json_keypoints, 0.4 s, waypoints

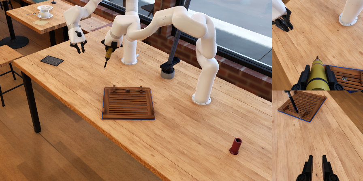R 417 -466 176, 17 64 -75, 95 -32 -6, 20. L 393 -191 292, -15 -47 -87, -76 62 -21, 33. Camera 1456 942 1137, -61 -52 -60, -68 73 6
{"right": {"points": [396.1, -543.2, 265.8, 397.9, -459.6, 177.5, 435.8, -472.4, 175.2]}, "left": {"points": [411.0, -134.0, 396.5, 373.3, -174.4, 286.7, 413.6, -207.2, 297.8]}}

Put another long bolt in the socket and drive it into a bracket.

{"right": {"points": [438.2, -614.8, 268.9, 434.2, -549.6, 166.2, 467.3, -571.9, 158.8]}, "left": {"points": [418.8, -124.0, 376.6, 390.9, -144.0, 261.2, 406.1, -157.0, 261.5]}}
